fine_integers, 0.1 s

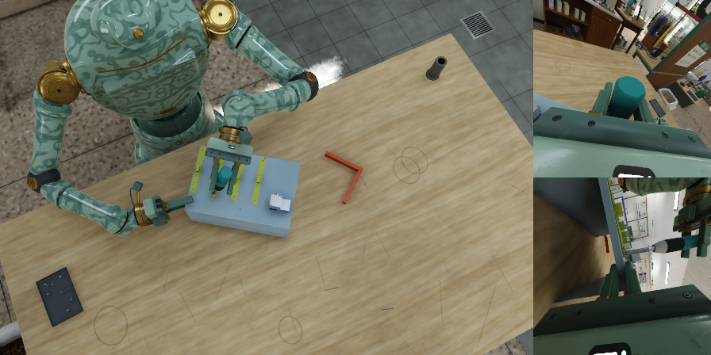R 530 -51 129, 15 99 1, -1 -1 100, 12. L 595 43 312, 75 -59 -30, -51 -81 30, 34. Base. Camera 943 8 1384, -29 13 -95, 43 90 0
53029,-5138,12862,1564,21276,21526,1230,59506,4261,31249,21303,-3680,14029,3404,0,0,0

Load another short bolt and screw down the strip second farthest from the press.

53120,-5130,12340,1639,21399,21433,23,59396,4109,31285,21311,-3641,13927,0,-8,-6,0
